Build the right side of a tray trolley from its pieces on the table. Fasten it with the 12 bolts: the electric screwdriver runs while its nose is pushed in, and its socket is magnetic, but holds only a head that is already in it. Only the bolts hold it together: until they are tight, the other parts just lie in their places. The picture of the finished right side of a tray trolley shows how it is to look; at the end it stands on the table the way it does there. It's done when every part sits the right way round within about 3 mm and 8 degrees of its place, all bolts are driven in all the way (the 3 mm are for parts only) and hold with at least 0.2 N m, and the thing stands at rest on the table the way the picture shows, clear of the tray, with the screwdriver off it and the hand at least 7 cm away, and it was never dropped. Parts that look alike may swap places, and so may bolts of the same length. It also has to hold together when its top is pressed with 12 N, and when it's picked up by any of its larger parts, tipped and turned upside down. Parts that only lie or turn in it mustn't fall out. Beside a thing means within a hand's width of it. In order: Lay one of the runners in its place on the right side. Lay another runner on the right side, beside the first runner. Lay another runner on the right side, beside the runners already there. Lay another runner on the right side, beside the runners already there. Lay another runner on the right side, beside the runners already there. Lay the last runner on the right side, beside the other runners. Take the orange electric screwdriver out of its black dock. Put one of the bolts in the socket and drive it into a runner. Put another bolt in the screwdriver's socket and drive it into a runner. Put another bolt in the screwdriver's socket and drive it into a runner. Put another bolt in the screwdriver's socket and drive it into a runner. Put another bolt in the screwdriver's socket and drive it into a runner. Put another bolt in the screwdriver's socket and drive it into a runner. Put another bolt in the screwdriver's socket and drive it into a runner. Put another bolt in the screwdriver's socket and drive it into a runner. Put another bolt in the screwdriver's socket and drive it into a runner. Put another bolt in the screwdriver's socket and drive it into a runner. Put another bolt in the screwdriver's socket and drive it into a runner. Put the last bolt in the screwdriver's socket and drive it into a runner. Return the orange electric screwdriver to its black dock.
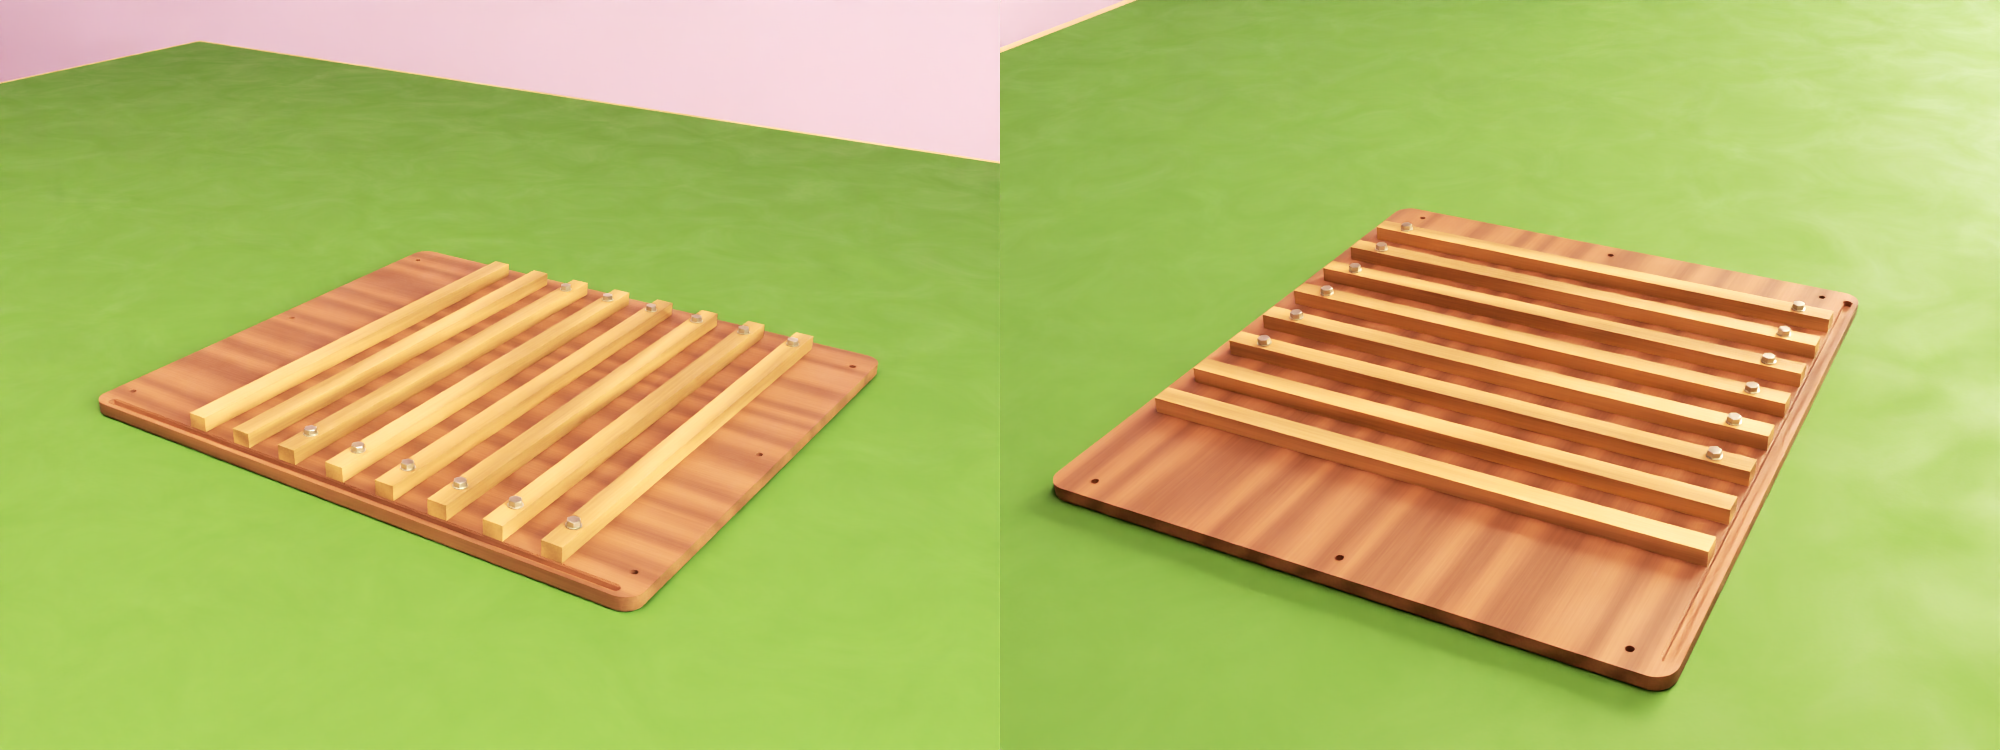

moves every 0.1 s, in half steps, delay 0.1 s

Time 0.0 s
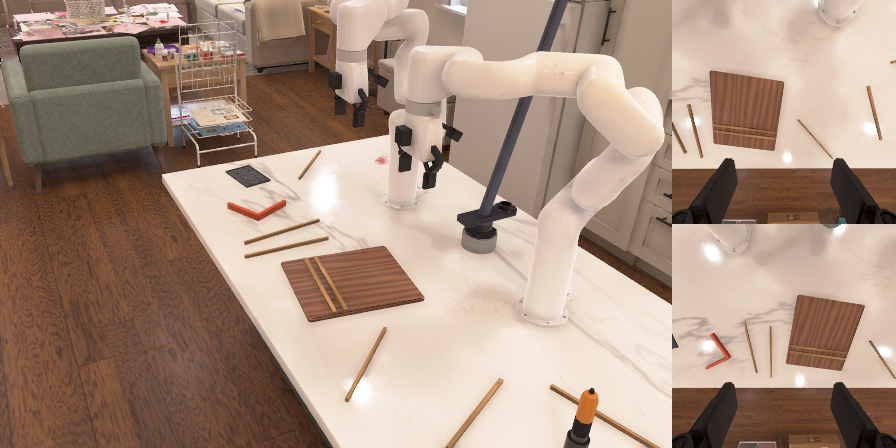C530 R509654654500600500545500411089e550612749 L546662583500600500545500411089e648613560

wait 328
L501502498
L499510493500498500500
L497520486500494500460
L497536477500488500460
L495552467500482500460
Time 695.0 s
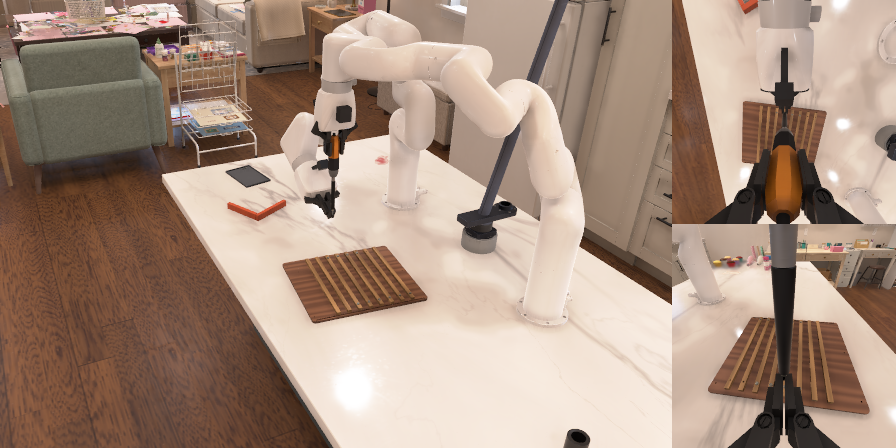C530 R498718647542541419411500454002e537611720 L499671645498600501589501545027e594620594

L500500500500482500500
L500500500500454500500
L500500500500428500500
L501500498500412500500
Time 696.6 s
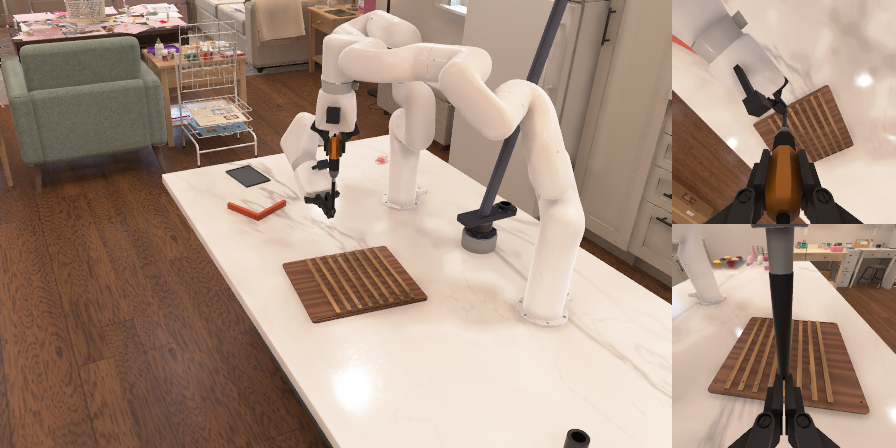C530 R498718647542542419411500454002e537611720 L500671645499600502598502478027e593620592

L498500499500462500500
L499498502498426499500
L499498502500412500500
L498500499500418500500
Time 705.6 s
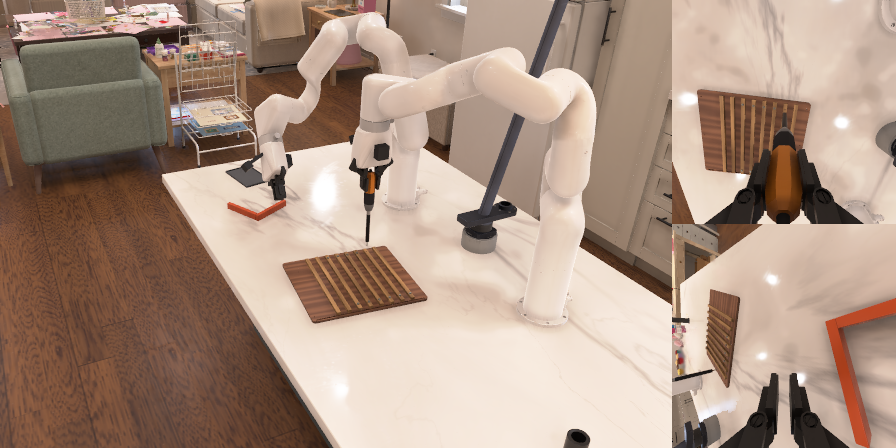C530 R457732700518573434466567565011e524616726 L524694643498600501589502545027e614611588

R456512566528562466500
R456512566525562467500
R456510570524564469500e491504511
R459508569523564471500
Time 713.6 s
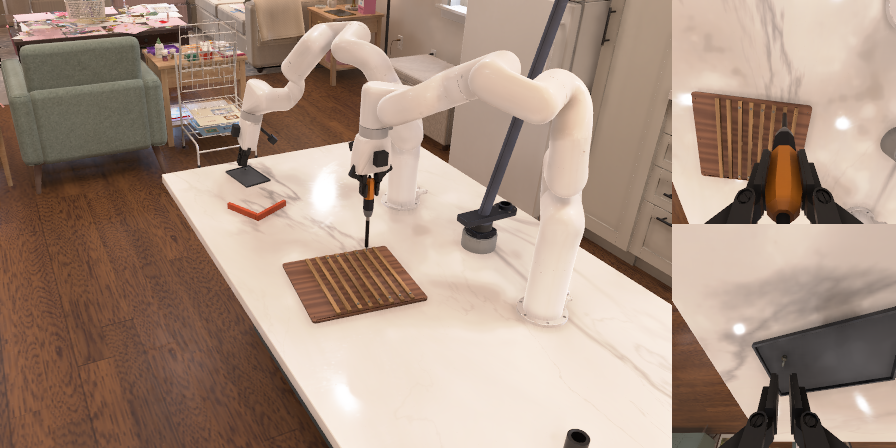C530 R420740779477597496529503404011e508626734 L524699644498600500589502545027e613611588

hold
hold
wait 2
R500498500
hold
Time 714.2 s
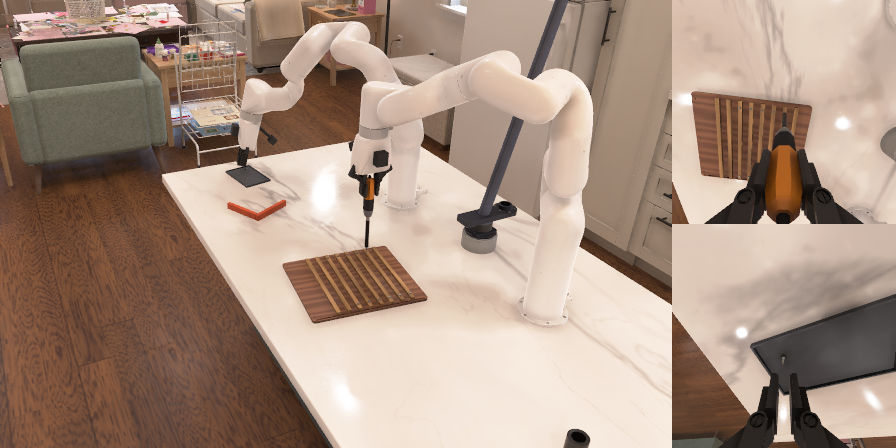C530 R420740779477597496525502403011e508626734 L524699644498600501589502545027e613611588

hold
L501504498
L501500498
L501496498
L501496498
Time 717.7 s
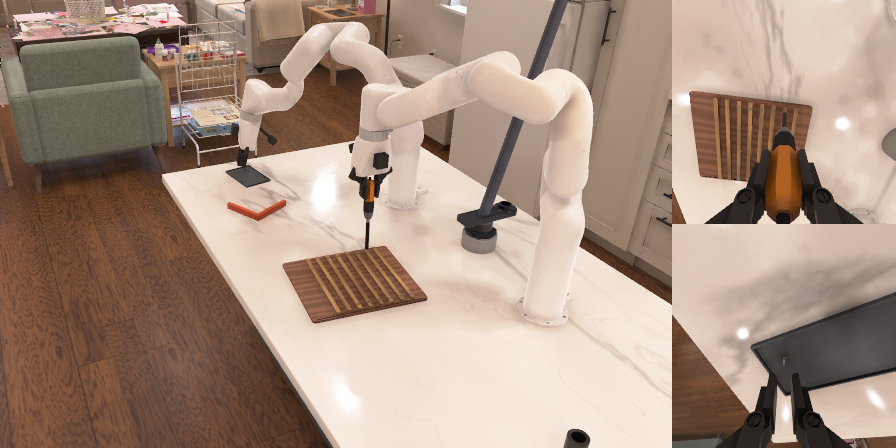C530 R420741780477597497522502402014e507627734 L524701643498600501589501545027e613611588

R501520503500508500500 L505506498
R499518502 L505512498
R500514500 L505516498
R500508500 L505516498
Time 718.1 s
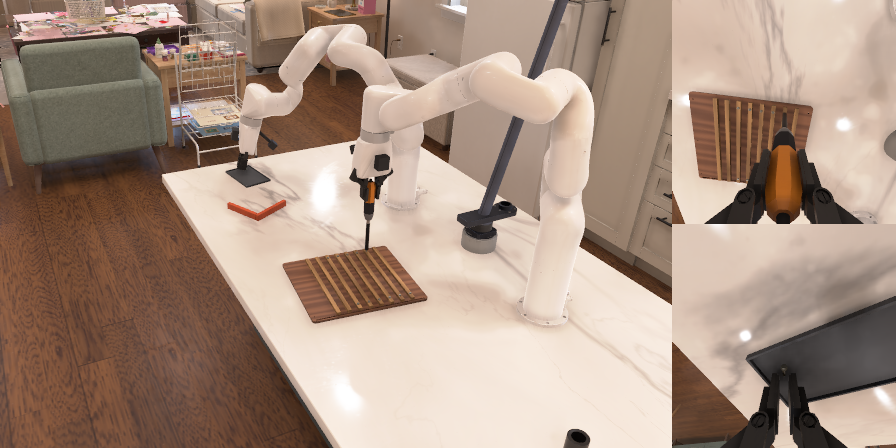C530 R420744780477597498518502402009e506628734 L524702643497600501589502545027e613611588

R500506500 L506516496
hold
R502500501
L505514498
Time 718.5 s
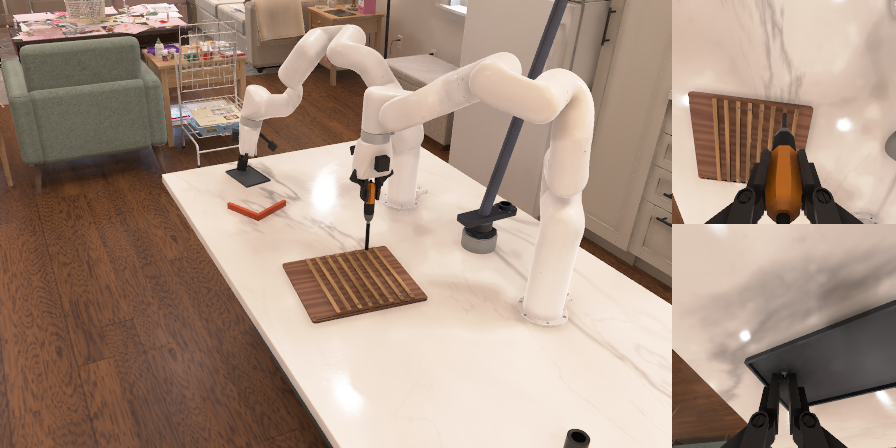C530 R420745780477597498518502402009e505629734 L524702643497600501589502545027e613611588

hold
hold
hold
hold
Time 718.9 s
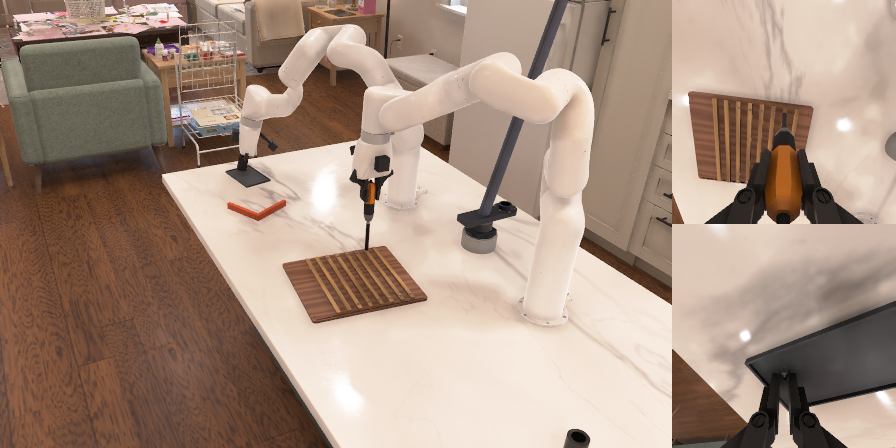C530 R420745780477597498518502402009e505629734 L524702643497600501589503545027e613611588

hold
hold
hold
hold
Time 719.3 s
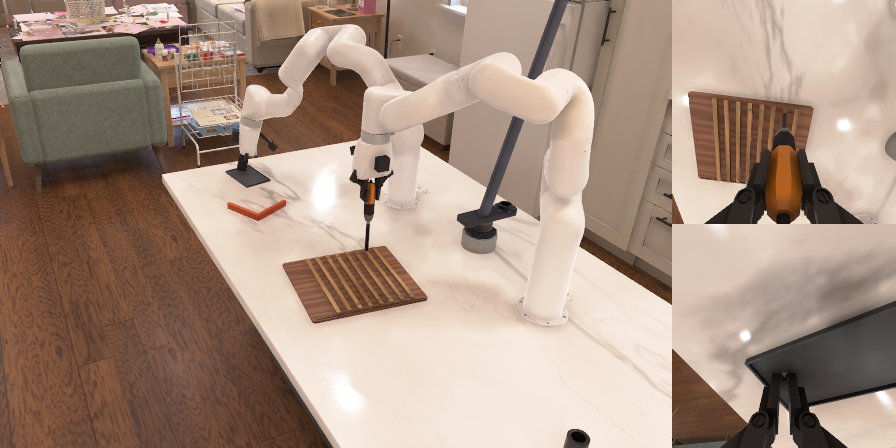C530 R420745780477597498518502402009e505629734 L524702643497600501589503545027e613611588

hold
R500502500 L505514498
R498502499500500500491 L506516496
hold
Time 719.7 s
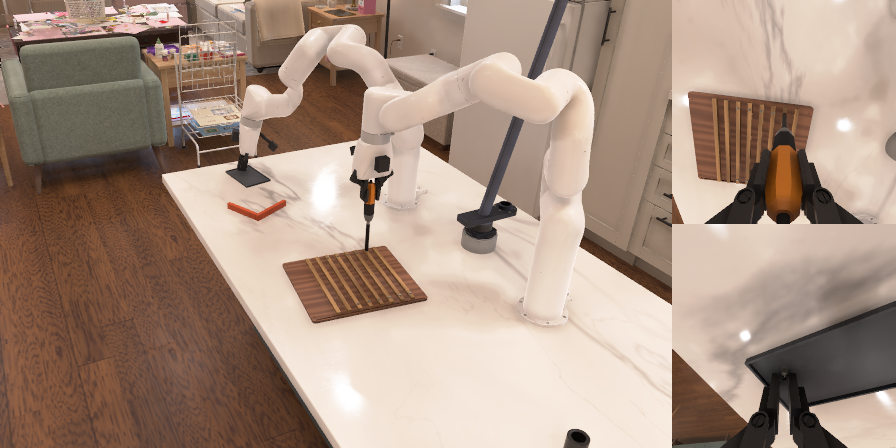C530 R420745780477597498518502402009e505629734 L524702643497600501589503545027e613611588

L506516496
hold
hold
L505514498
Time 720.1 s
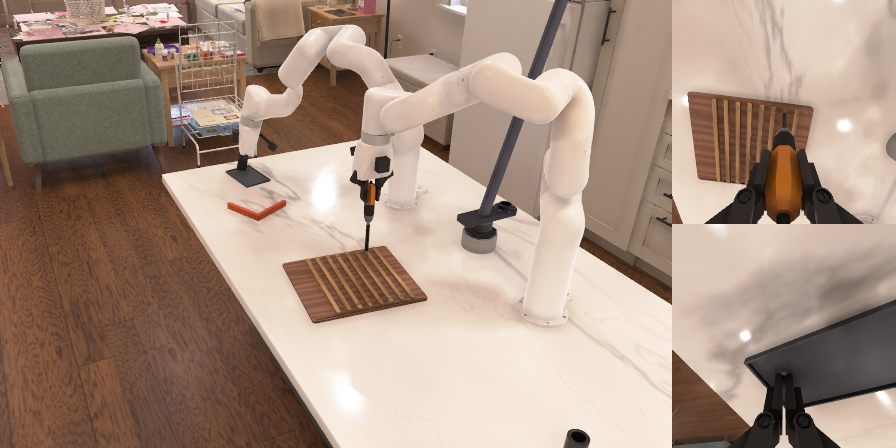C530 R420745780477597498518502402002e505629734 L524703643496600501589503545027e614611588

hold
hold
L505516498
hold
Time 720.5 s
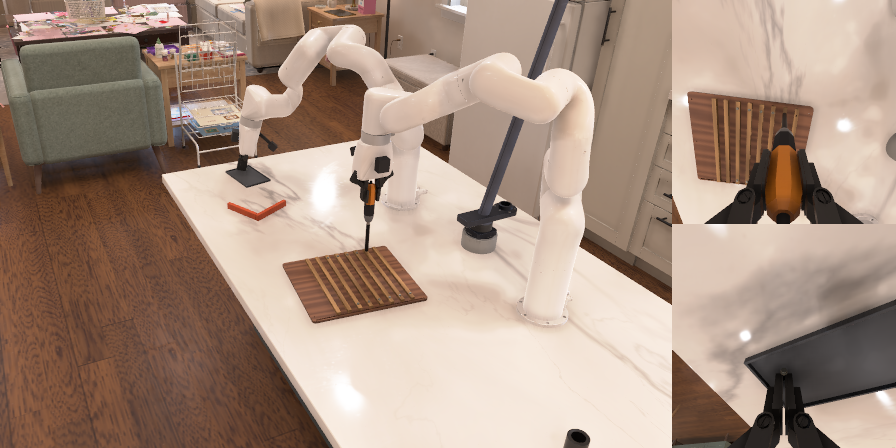C530 R420745780477597498518502402002e505629734 L524703643496600501589503545027e613611588

hold
hold
R502500501
R502492501 L503516497
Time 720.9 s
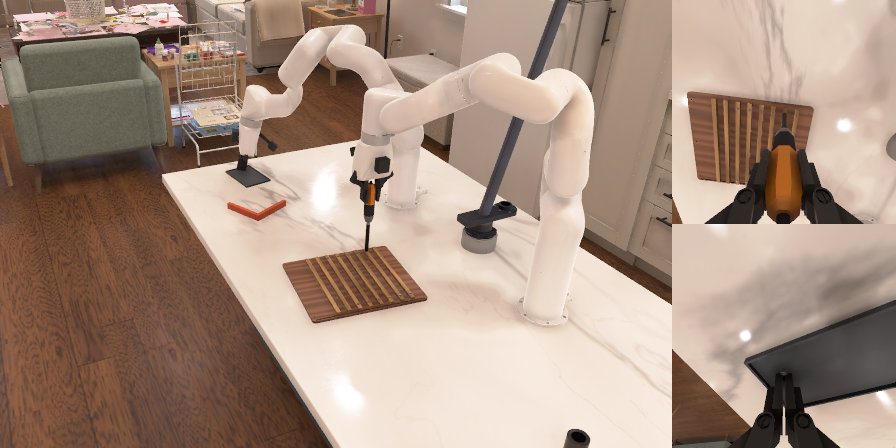C530 R420745780477597498518502402002e505629734 L524703643497600501589503545027e613611588

R502480501
R499462502 L505514498
R500448500
R498436495500498500500
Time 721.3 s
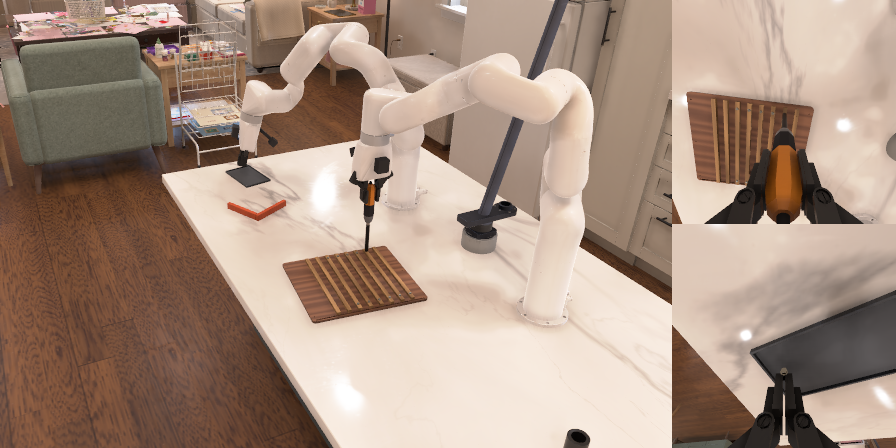C530 R420740780477597498518502402002e507627733 L524703643497600501589502545027e613611588

R499434482501494498500
R499442467501488498500
R499456447499480497500 L505516498
R497468427499472497500
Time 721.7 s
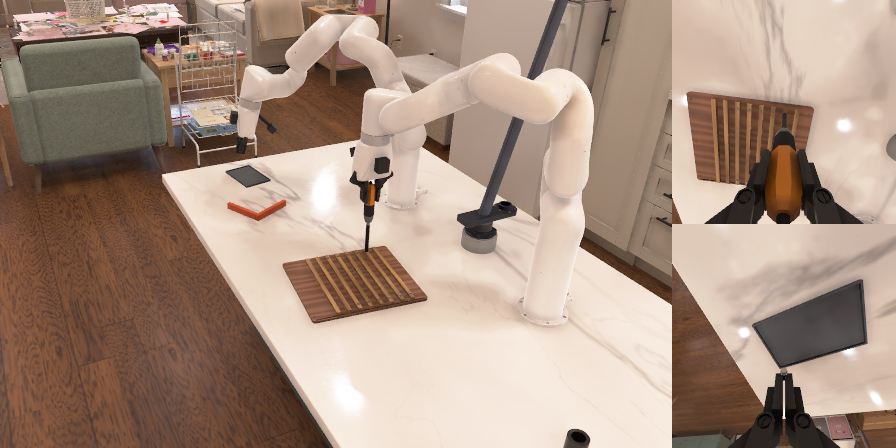C530 R420726773478597496527502404002e515620730 L524703643497600501589502545027e613611588

R495472415500466500500
R499476408500464500500
R501478411500464500500
R504480410500462500500
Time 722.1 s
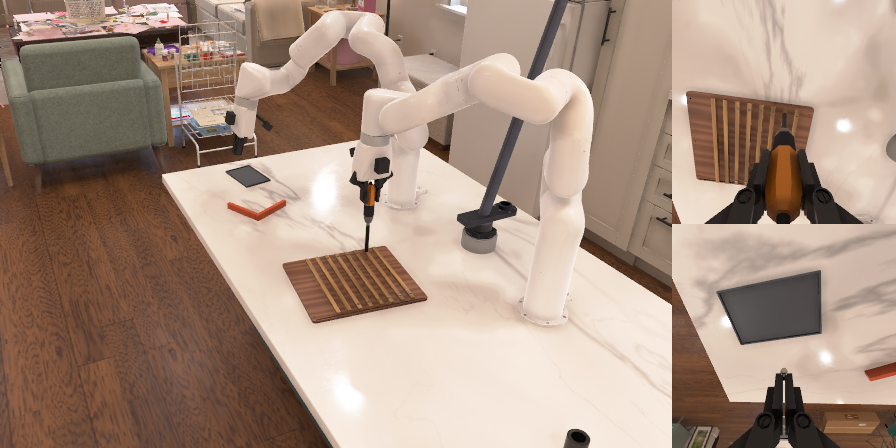C530 R420721757479597491547503412002e520618728 L524703643497600501589502546027e613611588

R508486412498462499500
R509490414498464499500 L505516498
R510490417500466500500
R512494422500468500500
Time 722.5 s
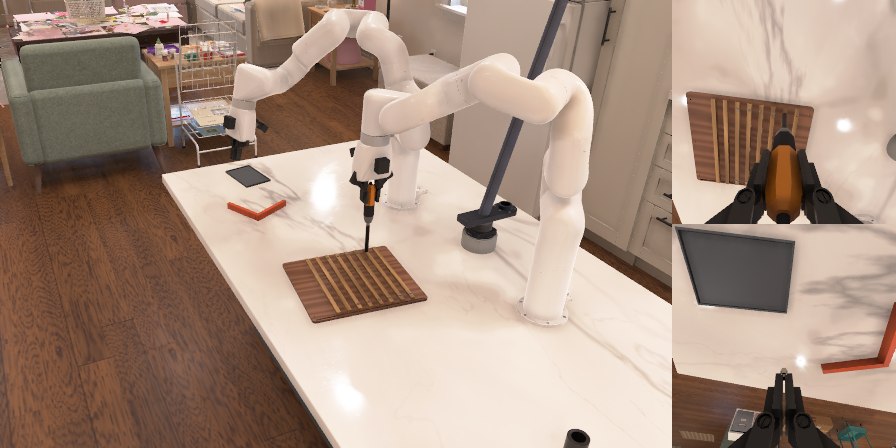C530 R421718739482597486570502428002e525615726 L524704643497600501589502545027e613611588

R511494435500472500500
R509496454498480499500
R506498470498488499500
R504500486500494500500
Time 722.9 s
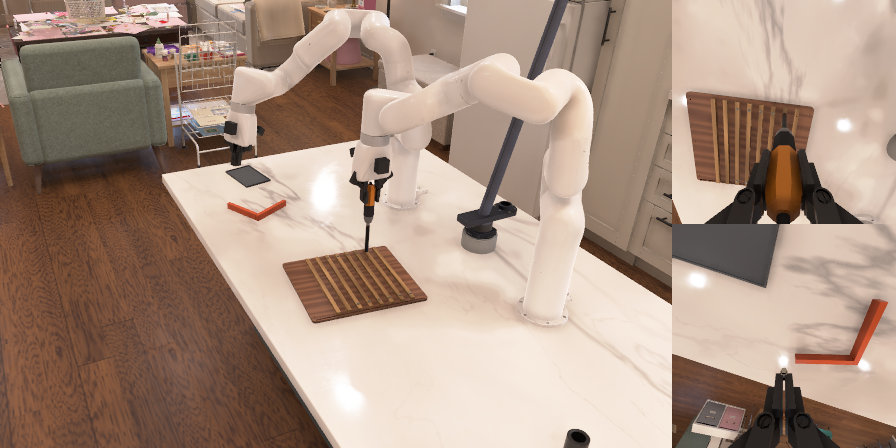C530 R423717726485597482582502442002e527614724 L524704643497600501589502545027e613611588

hold
R500500500
hold
hold
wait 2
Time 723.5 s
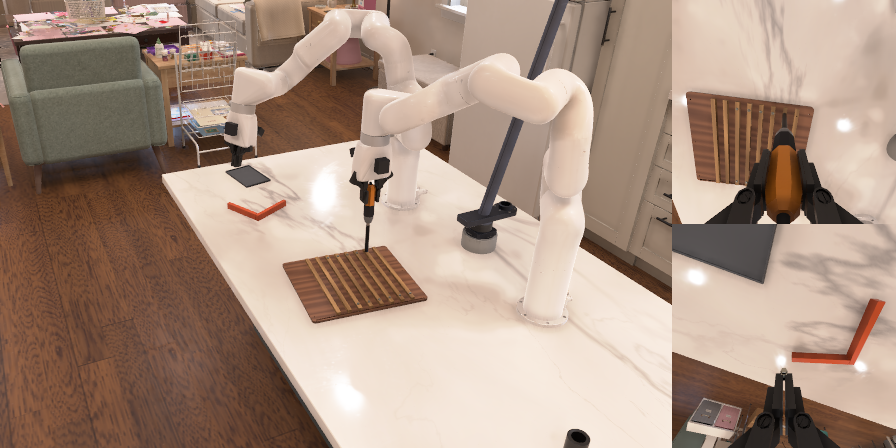C530 R423717725485597482582502443002e528614724 L524704643497600501589502545027e613611588

L505514498
L503506499
L500500500
L498498499
L500500500500500500500
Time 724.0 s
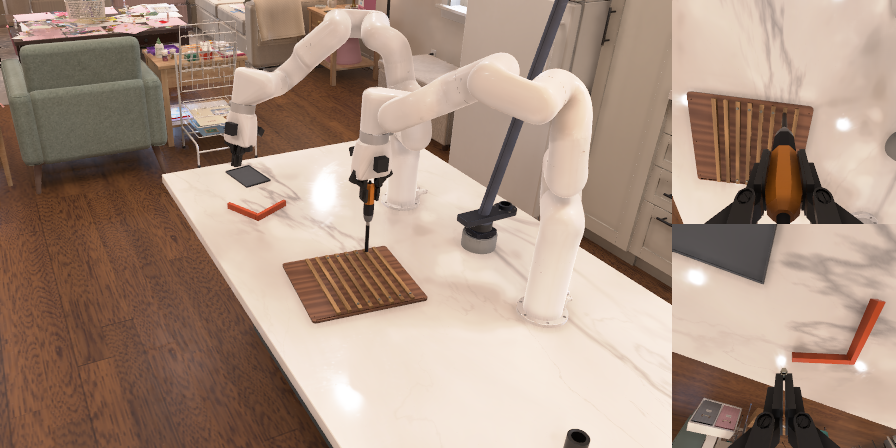C530 R423717725485597482582502443002e528614724 L524703643498600501589502545027e612611588

L507500505498500506500
L518502510495500511500
L525502513493500517500
L527504514492500518500
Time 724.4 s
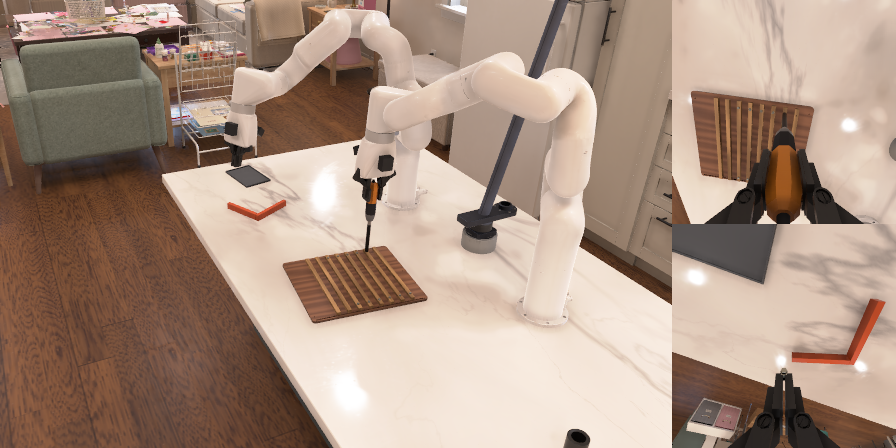C530 R423717725485597482582502443002e528614724 L527703645492600497589509545027e615611588

L529506515491500520500
L531508518489500521500
L531510518489500521500
L529512515491500520500
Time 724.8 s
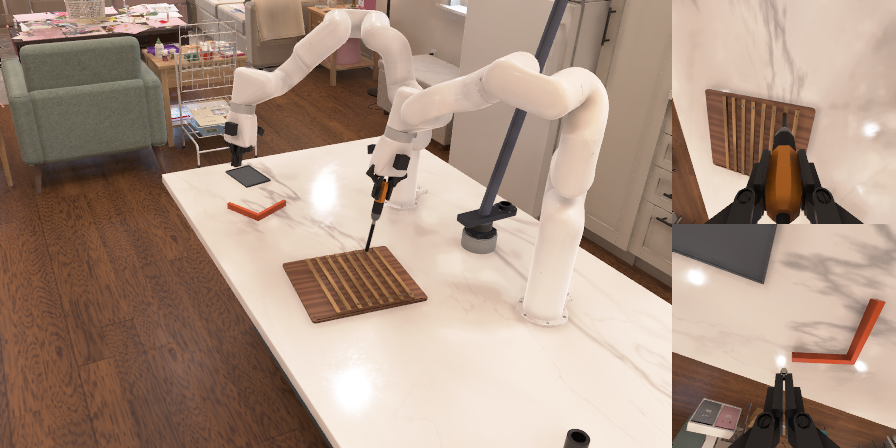C530 R423717725485597482582502443002e528614724 L533704648476596489586526544027e622610588

L524510510494500515500
L518508510495502511500
L509504504498502506500
L504498502
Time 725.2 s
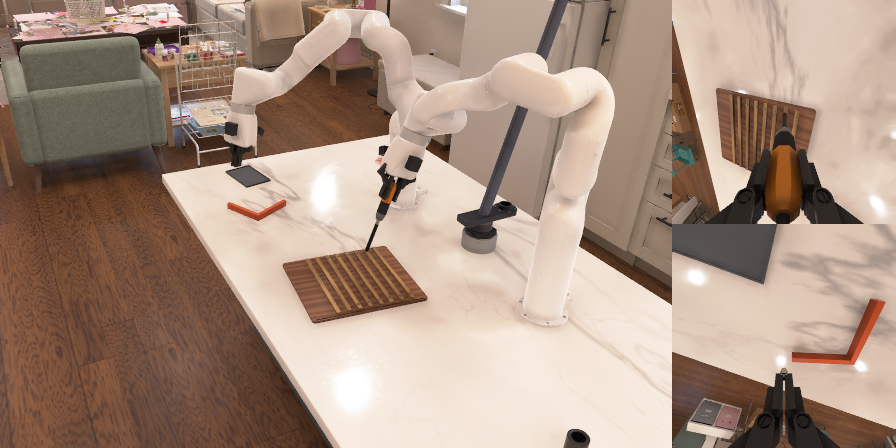C530 R423717725485597482582502443002e528614724 L538705650465592484583538541027e625609588

L499492502
L501486503
L499474502
L496464498
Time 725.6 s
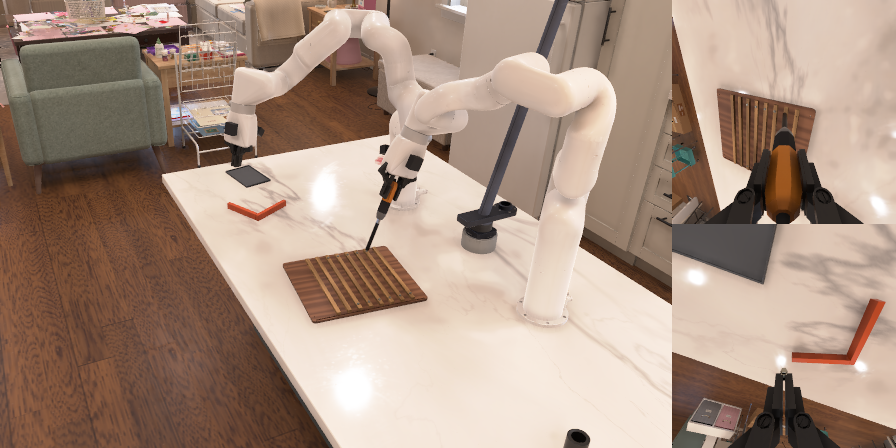C530 R423717725485597482582502443002e528614724 L538704650465593485583538541027e626609587

L492458488501498498500
L484448478502498494500
L474442465507500490500
L467440451506500485500
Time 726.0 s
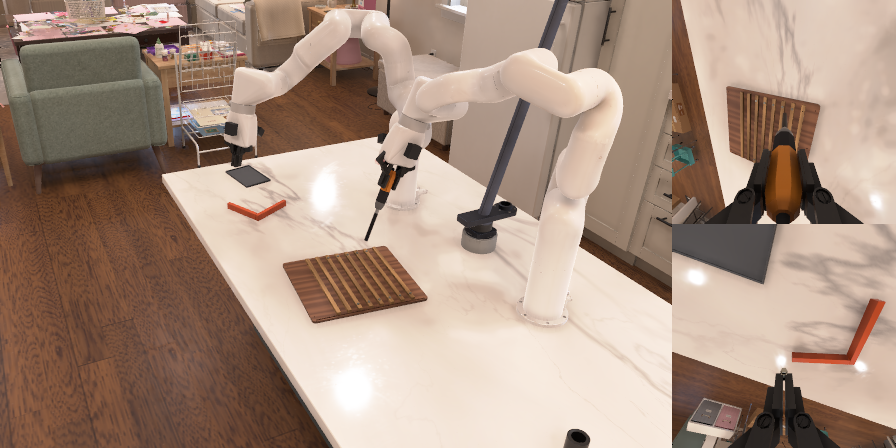C530 R423717725485597482582502443002e528614724 L536694647468594486584535542027e630609586

L459436443509500484500
L458434440509500484500
L456434435509500484500
L456430435510500482500
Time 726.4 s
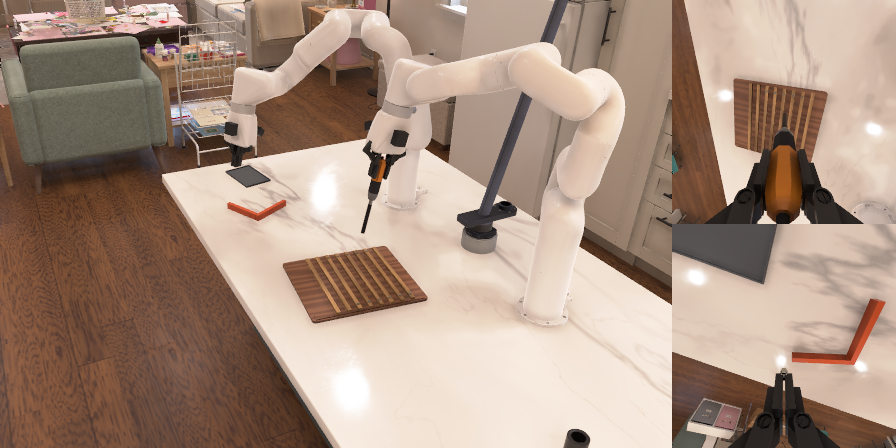C530 R423717725485597482582502443002e528614724 L528681635479597492587522544027e631609584

L458434436508498482500
L457434438508500482500
L462440442507500483500
L468450449506500487500
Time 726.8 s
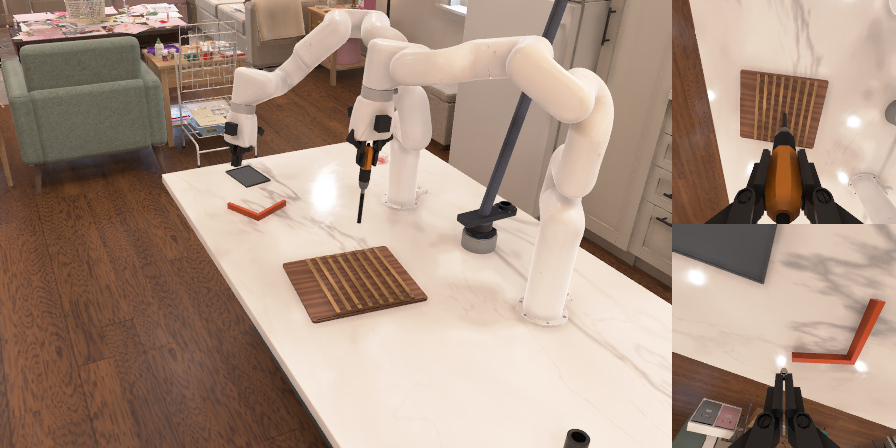C530 R423717725485597482582502443002e528614724 L519667622492600499589508545027e624609583

L477464464506500492500
L485478478502500494500
L494490489502498496500
hold
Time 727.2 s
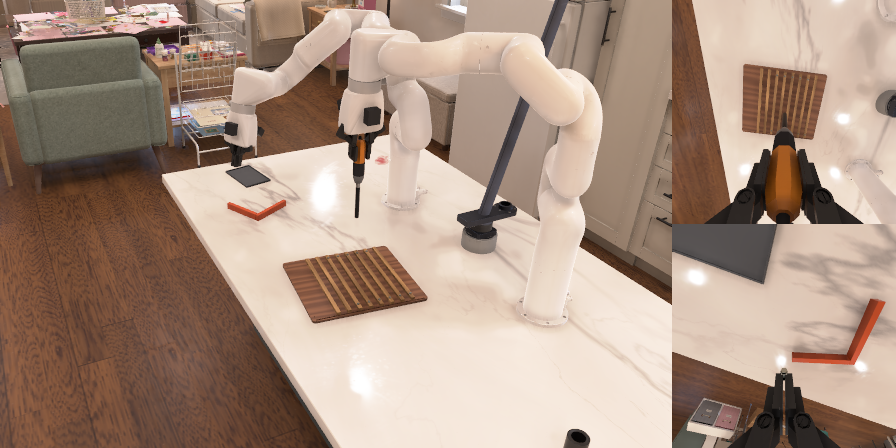C530 R423717725485597482582502443002e528614724 L514660615498600502589501545027e618610584

L500498500500500500500
hold
hold
hold
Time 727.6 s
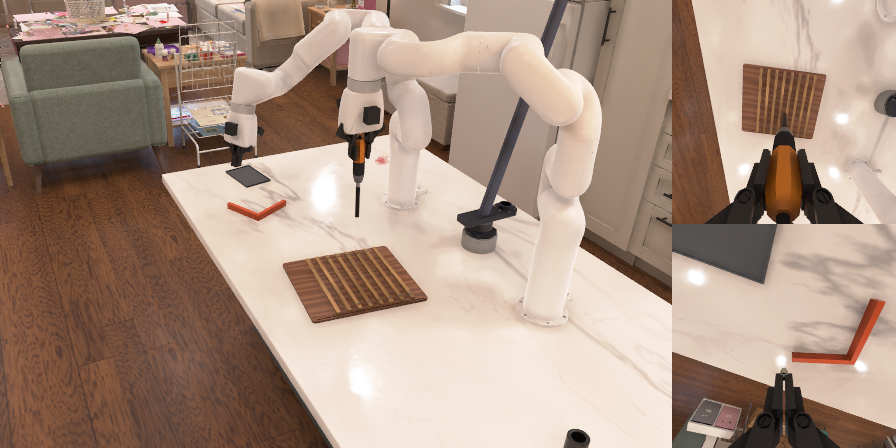C530 R423717725485597482582502443002e528614724 L515660615498600502589501545027e617610584

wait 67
R501500498500498500500
R502500496500494500500
R504500495500490500500
R505500493500488500500
R508500492500484500500
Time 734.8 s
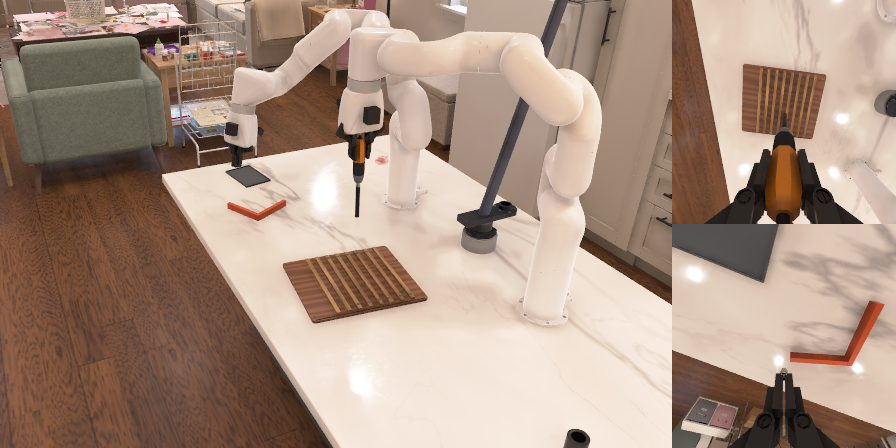C530 R424717724486597482585502448002e528614724 L515660615498600502589501545027e617610584

R510502491499478497500
R510502491499476497500
R510502487498474499500
R510500487498472499500
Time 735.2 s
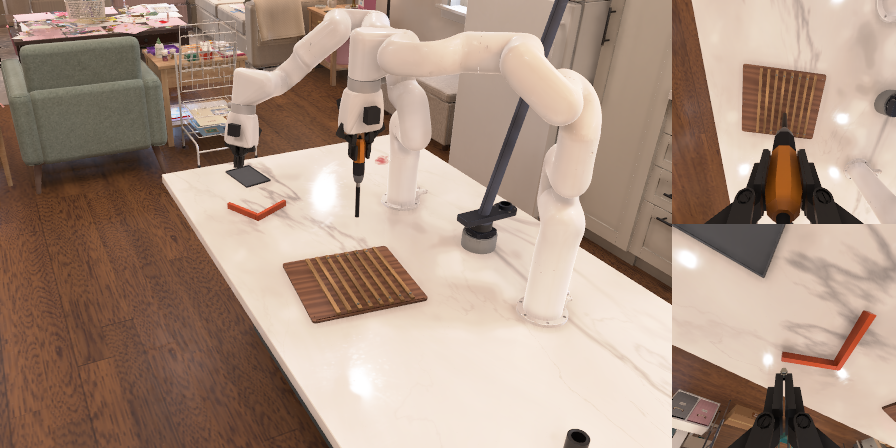C530 R426717723490597480591501460002e528614724 L515660615498600502589501545027e617610584

R511498490498472499500
R511500490497472501500
R513500486497474501500
R509500489497474501500
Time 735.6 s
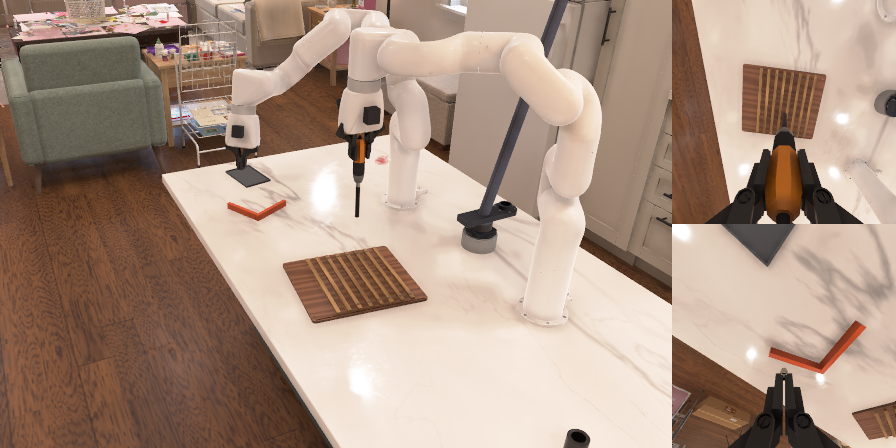C530 R428717720494597477598501480002e528614724 L515660615498600502589501545027e617610584

R509500489498472499500
R509502489496472498500
R510500487496472500500
R511500490496474500500
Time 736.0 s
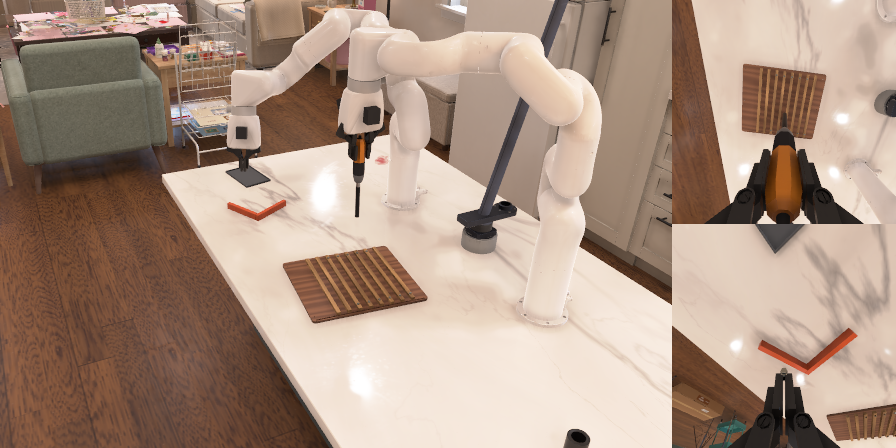C530 R430717717500596474600501503002e527614724 L515660615498600502589501545027e617610584

R511500490495474502500
R511500490495472502500
R512500488495472502500
R510500487495474502500
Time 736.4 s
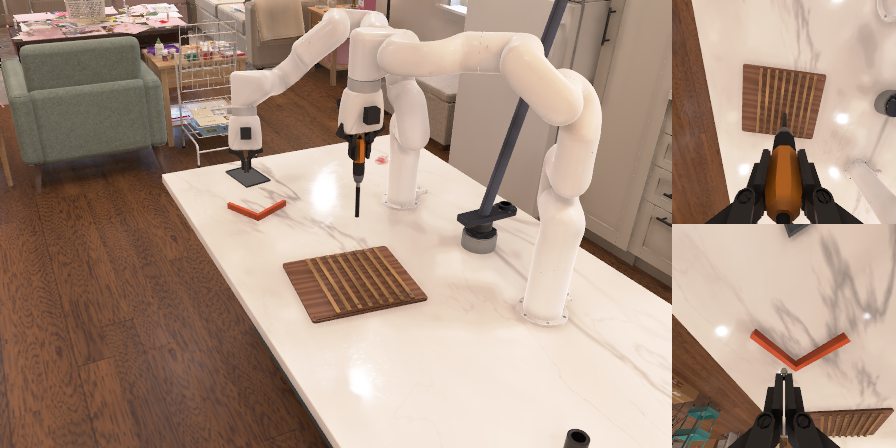C530 R433717715504595471597503523002e527614725 L515660615498600502589501545027e617610584

R509500489495474502500
R510500487495474502500
R510500487495472502500
R509502489493474501500
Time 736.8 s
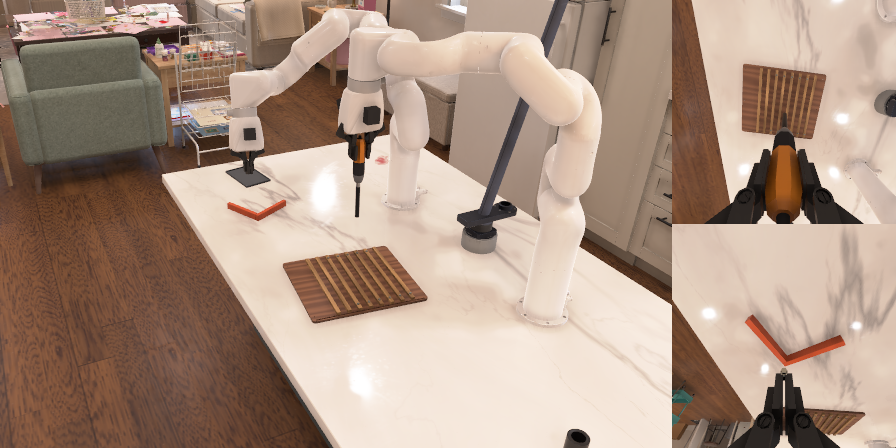C530 R435717712509594468591506542002e526615725 L515660615498600502589501545027e617610584

R511502490493474501500
R513502490492474503500
R512500488492472503500
R511500490492474503500
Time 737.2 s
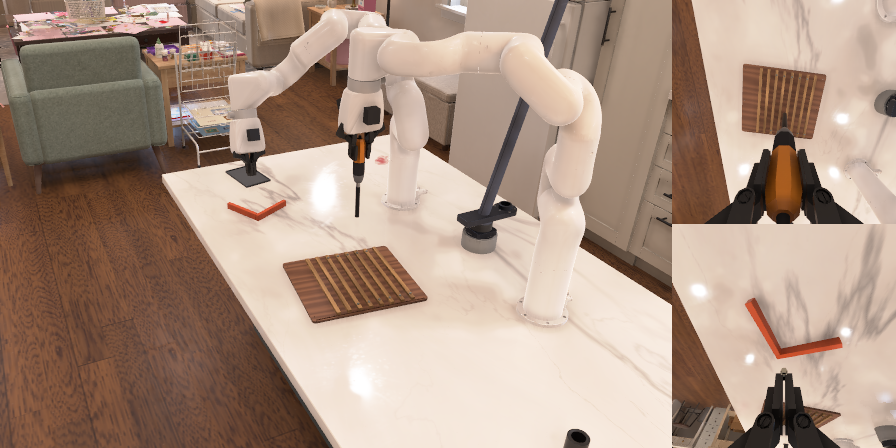C530 R437718710513593466582509556002e526615725 L515660615498600502589501545027e617610584

R510500487492474503500
R510500487492474503500
R509500489491474505500
R509500489491476505500
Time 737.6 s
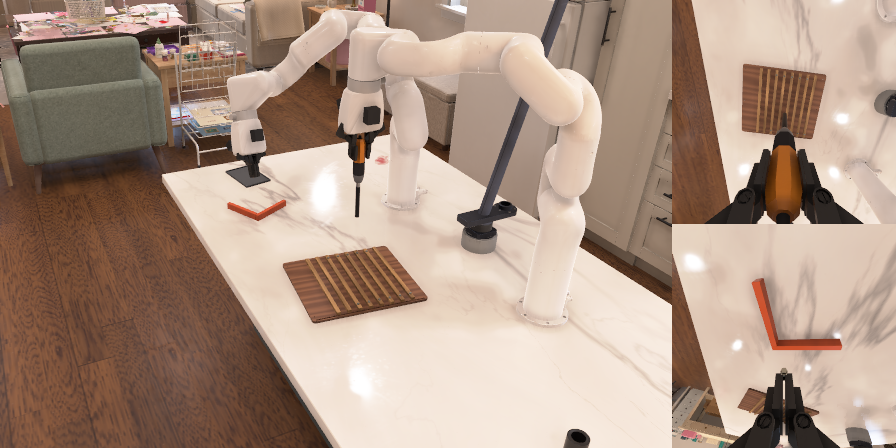C530 R439718707518591464569515571002e525615725 L515660615498600502589501545027e617610584

R510500487489474504500
R510500487489474504500
R511500490489476504500
R511502490489476504500
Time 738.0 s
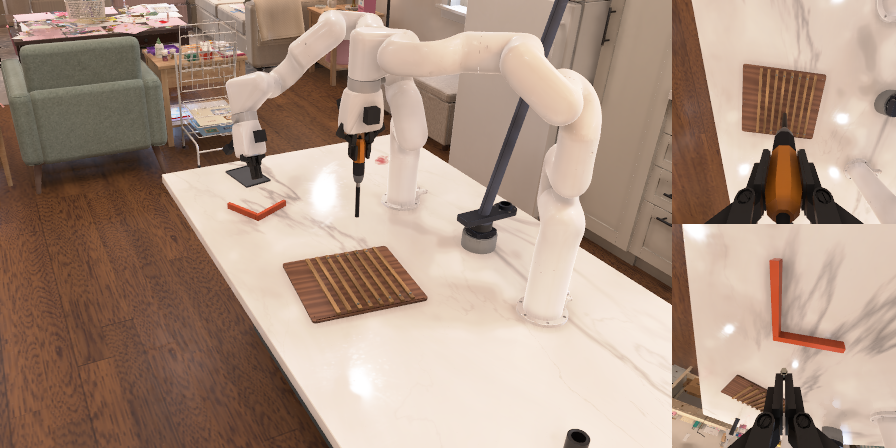C530 R442718704522589461554523581002e524615725 L515660615498600502589501545027e617610584

R511502490489474504500
R511500490489474504500
R509500489489476506500
R510502487489476506500
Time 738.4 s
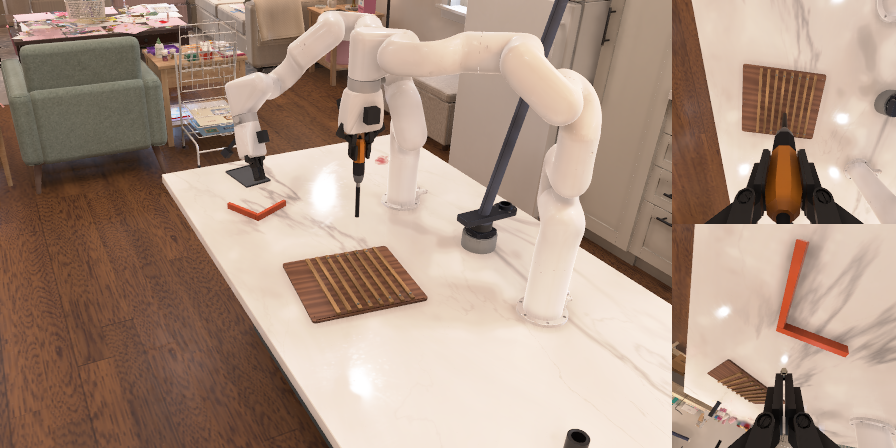C530 R444718702526587458537531588002e523616725 L515660615498600502589501545027e617610584

R512500488489476506500
R509500489489476506500e496502509
R509500489489476506500
R510500487487476505500
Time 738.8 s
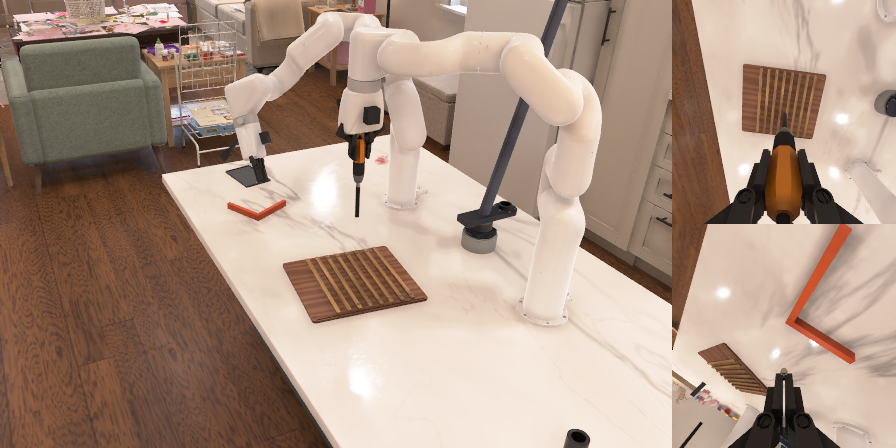C530 R446718700530585456519540590002e523616726 L515660615498600502589501545027e617610584

R508500486487476505500
R508502491487476505500
R509500489486476507500
R510498487486478507500
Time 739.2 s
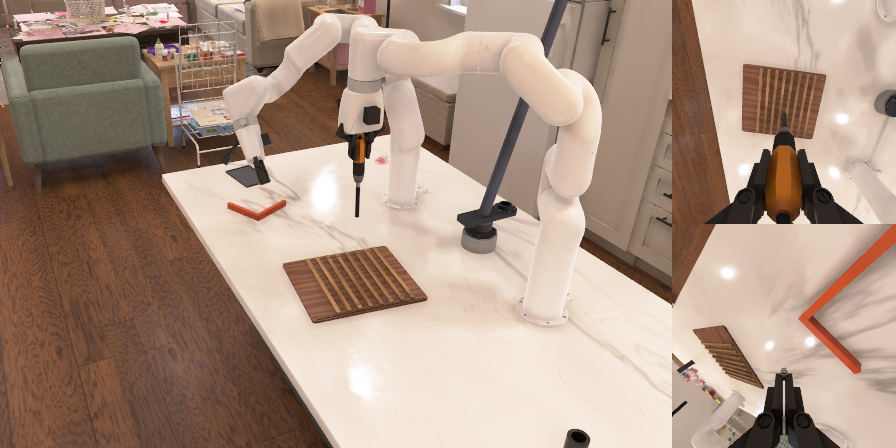C530 R448718697535582454501549587002e521617727 L515660615498600502589501545027e617610584

R512500488486478507500
R512502488486478507500
R511500490486478507500
R511500490486478507500
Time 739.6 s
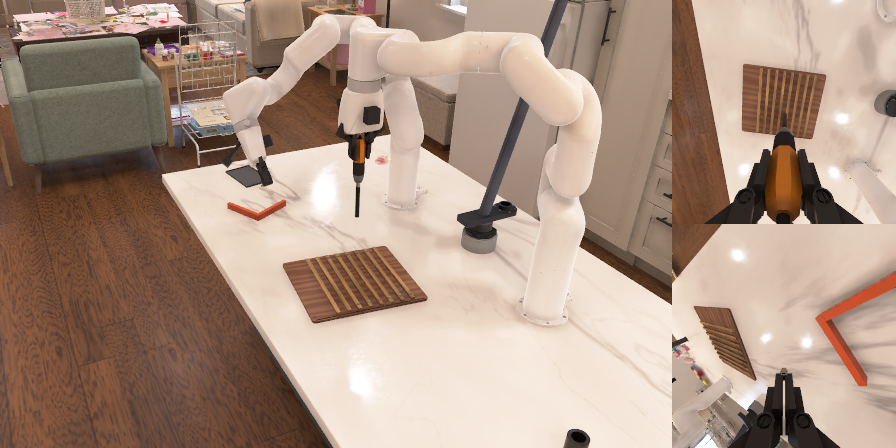C530 R450718694538579452483557580002e520617727 L515660615498600502589501545027e617610584

R509500489486478507500
R510502487484478506500
R511500485484478506500
R509500489483480508500
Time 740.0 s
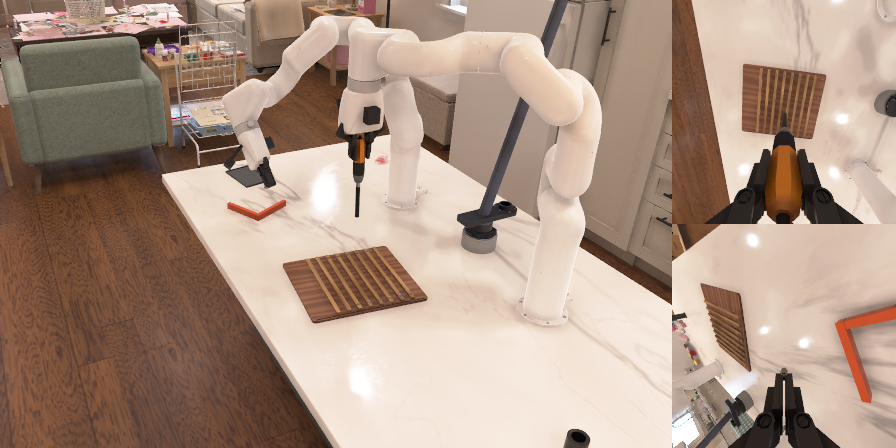C530 R453718691542576450467564570002e519618728 L515660615498600502589501545027e617610584

R510498487483478508500
R511500490483480508500
R509498489483480508500
R511500490483480508500
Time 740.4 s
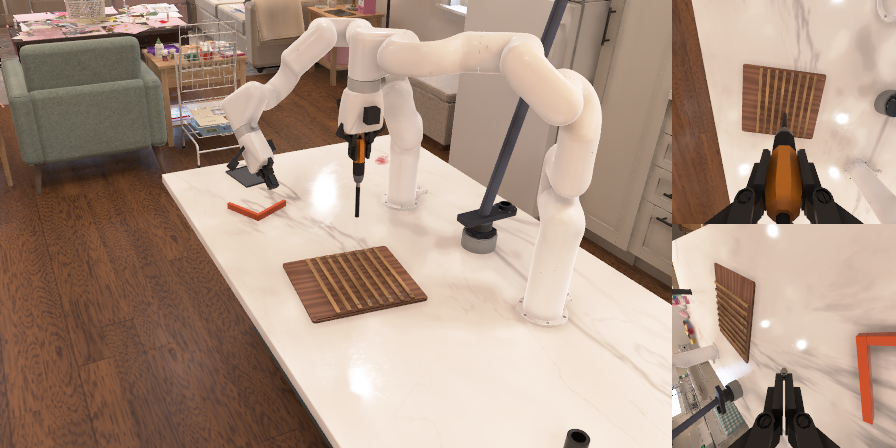C530 R455718689546572448453569555002e518619728 L515660615498600502589501545027e617610584

R512502488483480508500
R511502490483480508500
R509500489483480508500
R507498488483482510500
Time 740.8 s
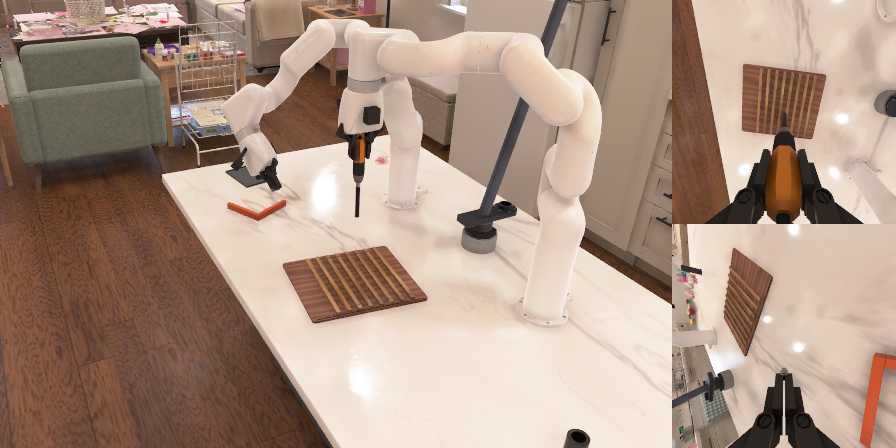C530 R458718686550568446441572536002e517620729 L515660615498600502589501545027e617610584

R509500489481482509500
R513500490482482507500
R513500490481482509500
R509500489481482509500
